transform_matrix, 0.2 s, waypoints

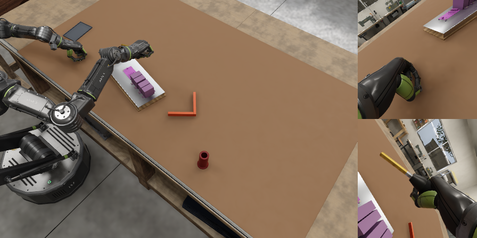R 586 -476 954, 43 -26 -86, 90 21 38, 0, tips 35 63 103, 20 36 70, 6 35 70, -9 31 64, -22 31 60. L 469 -54 755, -4 -21 -98, -92 39 -5, 0, tips 18 -39 105, 20 -51 108, 6 -43 68, -10 -40 60, -20 -40 54. Base. Camera -36 -1171 1863, 42 35 -84, 64 -77 0
right matrix: -0.084 0.900 0.428 0.586 0.941 0.213 -0.264 -0.476 -0.329 0.380 -0.864 0.954; gripper: 0.000; thumb: 0.035 0.063 0.103; index: 0.020 0.036 0.070; middle: 0.006 0.035 0.070; ring: -0.009 0.031 0.064; little: -0.022 0.031 0.060
left matrix: -0.395 -0.918 -0.041 0.469 -0.895 0.394 -0.209 -0.054 0.208 -0.046 -0.977 0.755; gripper: 0.000; thumb: 0.018 -0.039 0.105; index: 0.020 -0.051 0.108; middle: 0.006 -0.043 0.068; ring: -0.010 -0.040 0.060; little: -0.020 -0.040 0.054
base: 0.000 0.000 0.000

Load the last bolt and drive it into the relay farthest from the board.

right matrix: -0.077 0.903 0.424 0.586 0.938 0.210 -0.276 -0.464 -0.338 0.376 -0.863 0.953; thumb: 0.034 0.065 0.102; index: 0.021 0.044 0.056; middle: 0.005 0.043 0.058; ring: -0.011 0.041 0.054; little: -0.021 0.041 0.052
left matrix: -0.397 -0.917 -0.043 0.469 -0.894 0.397 -0.208 -0.053 0.207 -0.044 -0.977 0.756; gripper: 0.001; thumb: 0.018 -0.042 0.104; index: 0.020 -0.046 0.105; middle: 0.006 -0.043 0.065; ring: -0.010 -0.041 0.057; little: -0.021 -0.040 0.052
base: 0.000 0.000 0.001
